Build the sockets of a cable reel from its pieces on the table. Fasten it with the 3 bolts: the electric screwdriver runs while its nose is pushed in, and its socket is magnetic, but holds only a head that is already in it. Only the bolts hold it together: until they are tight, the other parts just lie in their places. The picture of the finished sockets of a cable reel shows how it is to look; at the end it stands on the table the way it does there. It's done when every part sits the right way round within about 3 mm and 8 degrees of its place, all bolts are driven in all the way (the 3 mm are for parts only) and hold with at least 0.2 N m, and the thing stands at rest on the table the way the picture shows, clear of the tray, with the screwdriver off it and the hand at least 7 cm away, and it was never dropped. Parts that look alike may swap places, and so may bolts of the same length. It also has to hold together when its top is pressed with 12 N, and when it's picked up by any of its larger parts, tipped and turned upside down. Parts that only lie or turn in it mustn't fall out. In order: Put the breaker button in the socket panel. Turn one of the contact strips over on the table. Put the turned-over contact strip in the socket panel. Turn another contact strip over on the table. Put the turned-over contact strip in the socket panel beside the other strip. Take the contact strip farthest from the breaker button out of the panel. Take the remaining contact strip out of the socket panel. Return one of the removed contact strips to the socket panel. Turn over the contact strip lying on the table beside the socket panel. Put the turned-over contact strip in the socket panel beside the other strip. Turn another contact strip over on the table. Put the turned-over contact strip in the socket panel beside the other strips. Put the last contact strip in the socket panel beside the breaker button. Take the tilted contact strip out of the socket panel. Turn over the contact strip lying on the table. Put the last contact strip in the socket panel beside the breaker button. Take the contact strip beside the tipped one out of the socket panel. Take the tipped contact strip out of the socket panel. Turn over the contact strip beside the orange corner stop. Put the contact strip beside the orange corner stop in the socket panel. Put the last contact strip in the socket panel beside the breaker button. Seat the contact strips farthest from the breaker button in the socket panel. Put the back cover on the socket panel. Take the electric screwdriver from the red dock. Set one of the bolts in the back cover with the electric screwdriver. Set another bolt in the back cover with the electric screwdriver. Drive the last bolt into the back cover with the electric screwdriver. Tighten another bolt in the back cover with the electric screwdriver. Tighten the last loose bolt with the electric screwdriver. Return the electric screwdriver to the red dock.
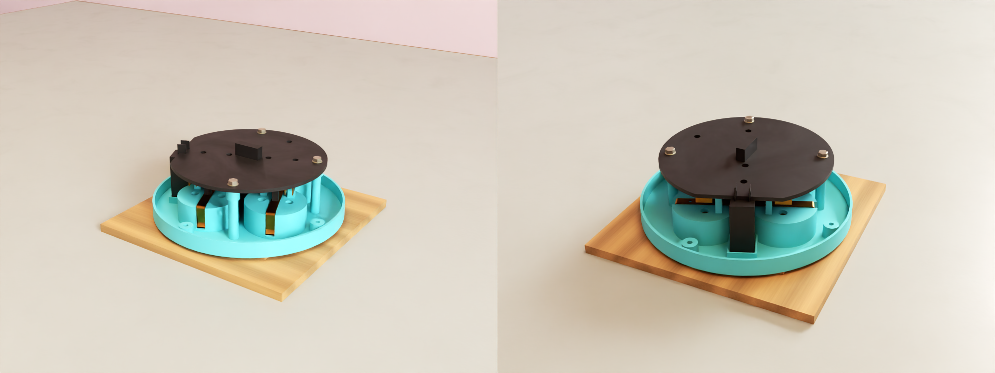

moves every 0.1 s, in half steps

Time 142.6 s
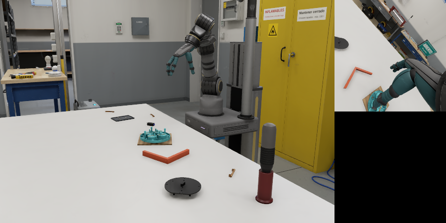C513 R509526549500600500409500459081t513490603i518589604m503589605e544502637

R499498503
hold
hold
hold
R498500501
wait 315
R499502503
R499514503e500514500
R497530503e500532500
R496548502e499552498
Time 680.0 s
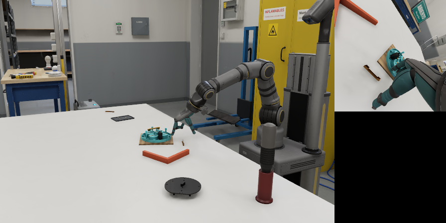C513 R512596574508598517400507505059t513490603i513586605m505537562e605529599

Rt500508501i500491500
Rt500511501i500489500
Rt500512500i500492499
Rt500511500i500491500
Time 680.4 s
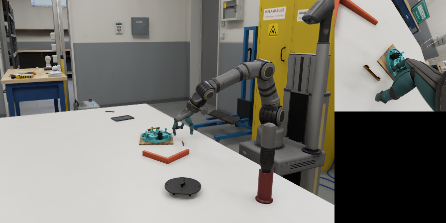C513 R512596574508598517400507505040t513503605i513574605m505537562e605529599

Rt500511500i500488500
Rt500512500i500488500
Rt500510500i500489500
Rt500509500i500489500
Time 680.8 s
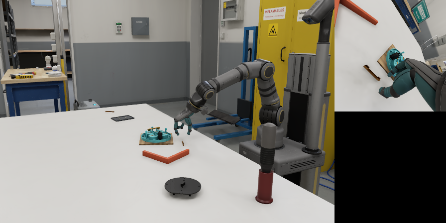C513 R512596574508598517400507505020t513516605i513559606m505537562e605529599

Rt500509500i500494500
Rt500505500
Rt500510497i501488496m500500499
Rt502522492i504475490m500500497
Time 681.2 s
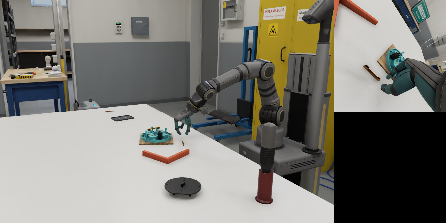C513 R512596574508598517400507505004t513526603i514548604m505537562e605529599

Rt504532484i507467481
Rt503527486m500500497
Rt503522490i504484490m500500497
Rt501493503i498514505m500500502
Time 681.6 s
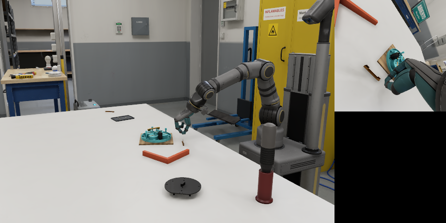C513 R512596574508598517400507505000t511533601i515539600m505537558e605529599

Rm500500502
Ri498512504
Rm500500502
hold
hold
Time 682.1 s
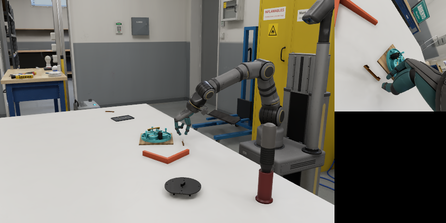C513 R512596574508598517400507505006t513526604i513552605m505537562e605529599

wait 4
R499500498i500499500
R500504485507498501500t500505499i501494498
R499508472514494503500t501511497i502488496m500500497
R500512457523492504500t501516495i502485494
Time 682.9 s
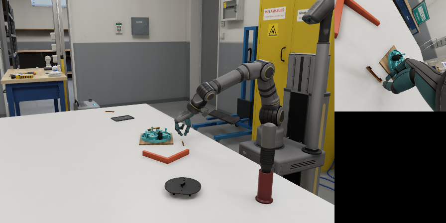C513 R512596572506597522400506503000t513533602i514544603m505537561e604529598

R500512448525490503500t500496501i499506502m500499500
R501514444528490504500t499493502m500500502
R500516446528490504500
R499522455523492504500m500500501
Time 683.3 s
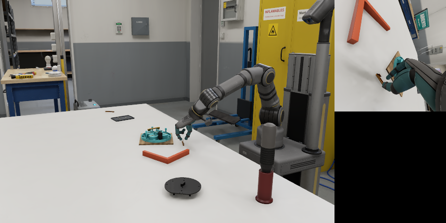C513 R512599563503593537400504499004t513528604i513551605m505537562e602534590

R498524468516494502500i500501500
R498524484
R500520494
R499512498
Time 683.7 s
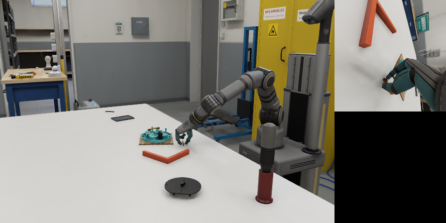C513 R512602560501591542400503497004t513527604i513551605m505537562e601537586

hold
hold
R498504501500500500500
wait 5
R501502502i499502501
hold
R501500502
hold
hold
hold
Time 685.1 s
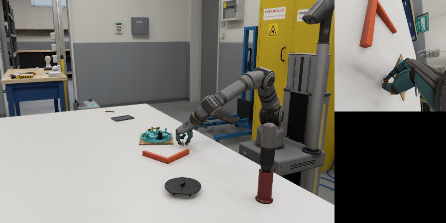C513 R512602560501591542400503497004t513527604i513551606m505536562e601537586

hold
hold
hold
hold
hold
Ri500502500
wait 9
Ri499502500
hold
hold
Ri499501501
hold
hold
hold
Rt500503500i500498500
R499502503i501495499
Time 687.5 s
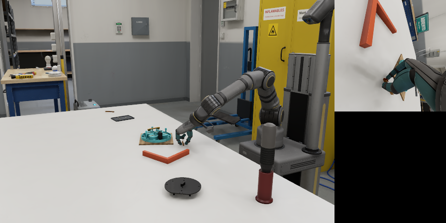C513 R512602560501591542400503497003t513528604i513551606m505536562e601537586

Rt501506498i502491497m500500498
Rt501506498m500500497
Rt501503499i501495499
Rt500503499i500496499m500500497
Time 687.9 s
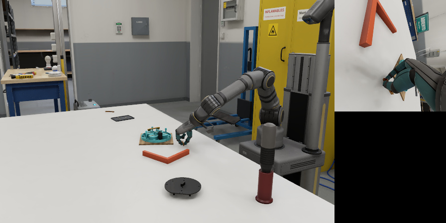C513 R512602560501591542400503497000t513531603i514546605m505536559e601537586

hold
Rm500500497
hold
Rm500500497
hold
Rm500501498
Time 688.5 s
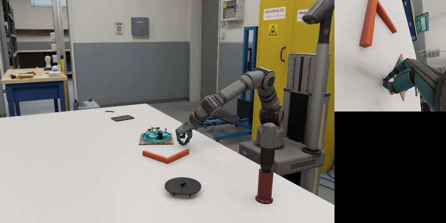C513 R512602560501591542400503497000t513531603i514546605m505537554e601537586

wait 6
R499496503497500499500
R501486502488500498500
R500470504475500497500
R499452507458500498500
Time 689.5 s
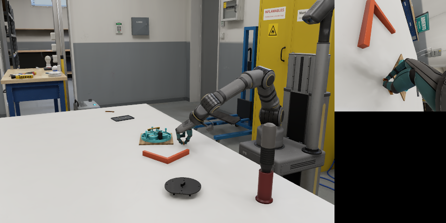C513 R512601560502593537400503497000t513531603i514546605m505538554e602536588

R497440510443500497500
R496440512431500496500
R497448510424500494500
R497464510422500495500
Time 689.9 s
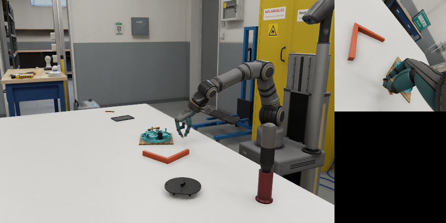C513 R512592560505600502400505495000t513531603i514546605m505538554e604529600

R499478509422500495500
R500490511420500496500
R498496512420500496500
R498500512420500496500
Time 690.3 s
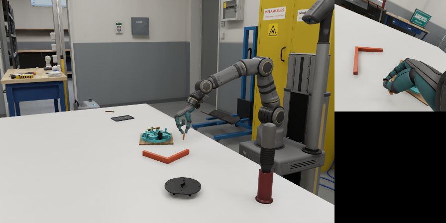C513 R512590560508591459400505492000t513531603i514546605m505538554e606526610

R498502512422500495500
R497504510431500496500
R497508508445500497500
R495512504465500499500
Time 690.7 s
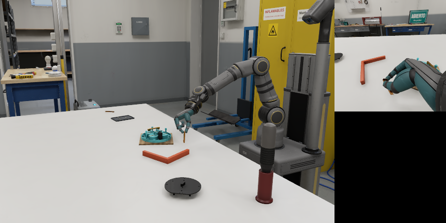C513 R513590560511567427401505490000t513531603i514546605m505538554e603526615

R497516503
R498514501
R499512503
R497506510
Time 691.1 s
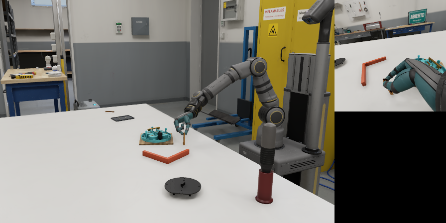C513 R512592560511562422401504490000t513531603i514546605m505538554e601527616

R499504518
R500504526
R499504530502500499500
R499504530509500501500
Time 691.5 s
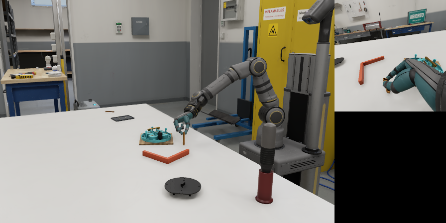C513 R512592564511562422401504490000t513531603i514546604m505538554e601527617

R499502529517500500500
R499504529522500502500
R498504527524500501500
R498508527524500501500
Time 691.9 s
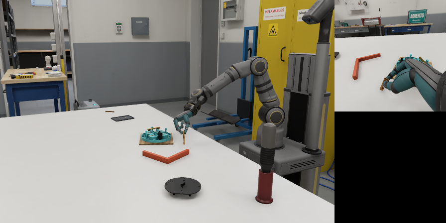C513 R512593569510570429401505490000t513532603i514545604m505538554e603526617

R497512525526500500500
R498514522526500500500
R499518518526500500500
R498520516526500500500
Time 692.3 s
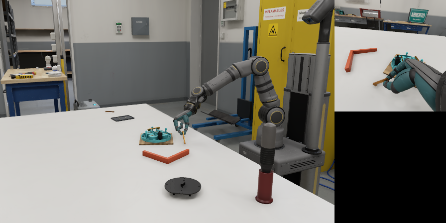C513 R512596573510579440401506491000t513532603i514545604m505538554e604526616

R499522513524500501500
R500522511524500501500
R501522508523502504500
R500522506518504508500t501502500
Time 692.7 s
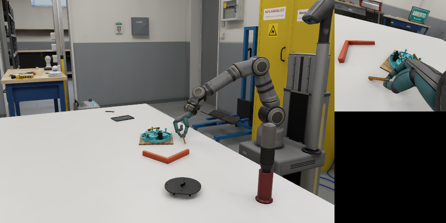C513 R512600576509587452401506492000t513533603i514544604m505538554e604526615

R502520504513506512500
R501514502
R503508501
R500504500t500500499i500499500
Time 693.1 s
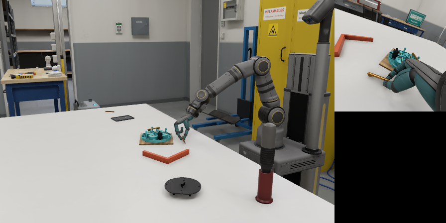C513 R512603576503590457400501495000t513533603i514544604m505538554e605526615

Rt500499500i500501500
Rt500498500i500502500
hold
hold
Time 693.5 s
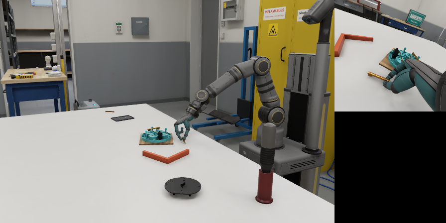C513 R512603576503590457400501495000t513532603i514546604m505538554e605526615

hold
Rt500498500
hold
hold
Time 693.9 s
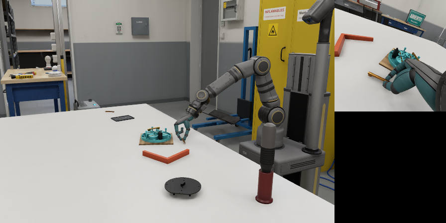C513 R512603576503590457400501495000t513530603i514546604m505538554e605526615

hold
Rt499499500
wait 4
Rt500500501
hold
hold
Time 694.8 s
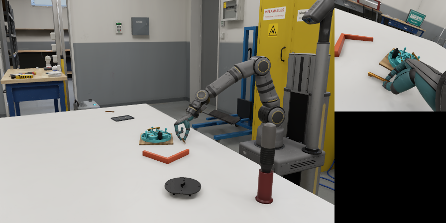C513 R512603576503590457400501495000t513530603i514546604m505538554e605526615

hold
hold
Rt499500500
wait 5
Rt500500499
hold
Rt499500499
hold
hold
hold
Rt499497502i499503501m500499508
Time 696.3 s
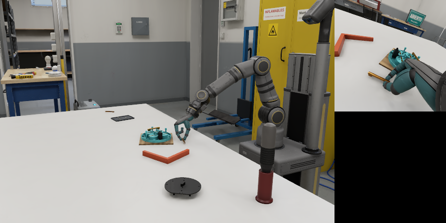C513 R512603576503590457400501495000t513530602i514546604m505538554e605526615

Rt500500502i499502501m500499509
Ri500500501
R498500501t500502501i500497501
Rt500504500i500496500
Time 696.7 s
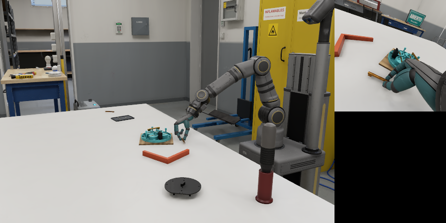C513 R512603576503590457400501495000t513530604i514547606m505537563e605525615

Ri501495499
Rt500503499
Rt500507497i501493497m500500498
Rm500500497
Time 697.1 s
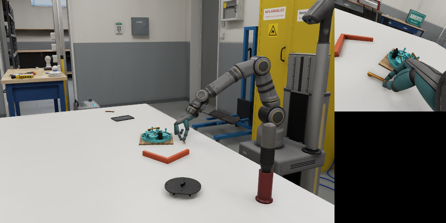C513 R512603576503590457400501495000t513531605i514545605m505537562e605526615

Rt500508498i501494498
Rm500500497
hold
Rm500500497
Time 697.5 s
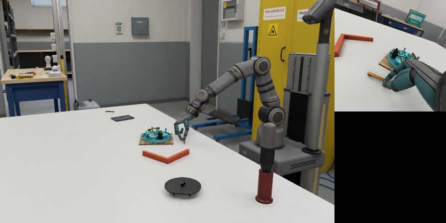C513 R512603576503590457400501495000t513531605i514545605m505537558e605526615

hold
Rm500500497
hold
R500496500
R500482500m500501499
R500460500
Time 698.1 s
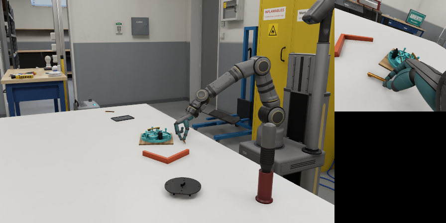C513 R512602576504590457400502495000t513532605i514545605m505537555e605525615

R498436501
R496420502t501507498
R496414502
R496420502
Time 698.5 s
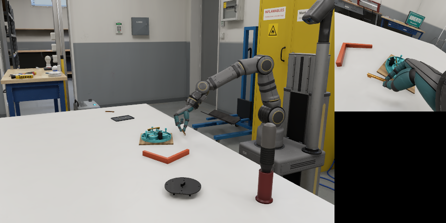C513 R511590576503590457400501495000t512532605i514545606m505538554e609524615

R498438501
R497458499
hold
R498492501t502507498
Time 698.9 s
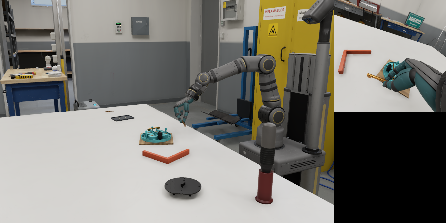C513 R511582576503590457400501495000t512532605i514545606m505538554e611524616

hold
hold
hold
hold
Rt501507497
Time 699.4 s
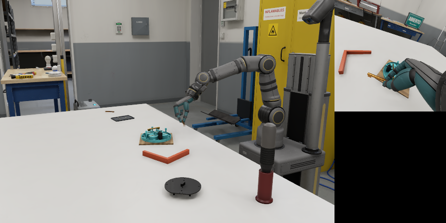C513 R511582576503590457400501495000t513532605i514545606m505538554e611524616

hold
hold
Rt501507498
hold
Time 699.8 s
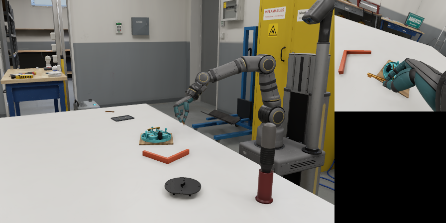C513 R511582576503590457400501495000t513532604i514545606m505538554e611524616

hold
hold
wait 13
B502502500
B510508500
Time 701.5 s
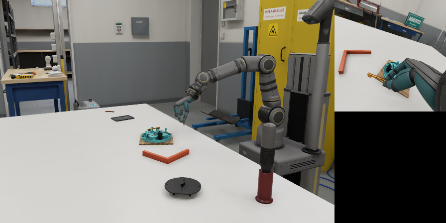C513 R511582576503590457400501495000t513532604i514545606m505538554e611524615

B521517500
B533526500
B541533501
B546536501
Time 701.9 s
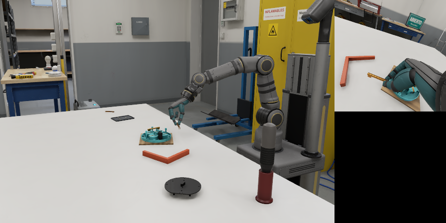C513 R504582562503590457400501495000t513532604i514545606m505538554e604524602

B545535501
B540532500
B532525500
B521516500
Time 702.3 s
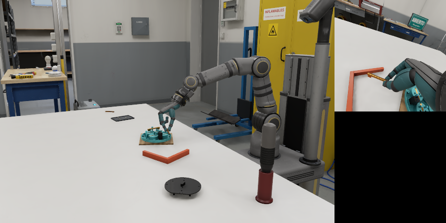C513 R494582543504590457400501495000t513532604i514545606m505538554e594524583

hold
hold
hold
hold
